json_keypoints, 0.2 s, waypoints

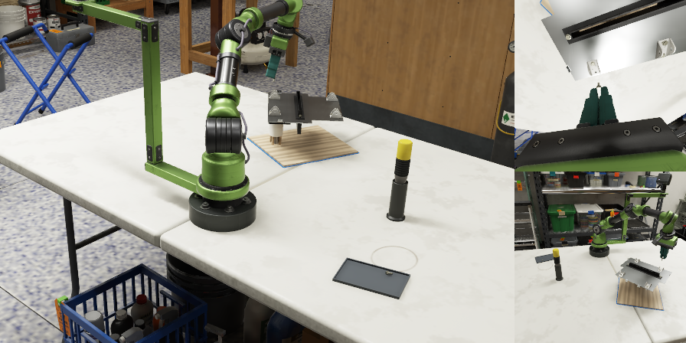R 483 250 973, -12 19 -97, -83 -56 0, 6. Camera -1131 -1054 1618, 69 58 -43, 65 -76 3
{"arm": {"points": [497.8, 227.3, 1089.6, 493.6, 257.2, 972.7, 472.0, 242.7, 972.7]}}

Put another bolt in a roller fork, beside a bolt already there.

{"arm": {"points": [499.3, 238.6, 1039.7, 490.2, 265.8, 922.8, 474.7, 253.1, 922.7]}}
